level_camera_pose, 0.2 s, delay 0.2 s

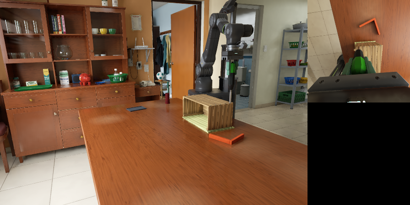R 436 116 1145, 0 100 0, -93 0 -36, 33. Base. Camera 1210, -1 23 97, 100 3 0
R609529536500600500407500464033 B500500500

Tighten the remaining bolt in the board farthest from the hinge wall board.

R609527536500600501406501465000
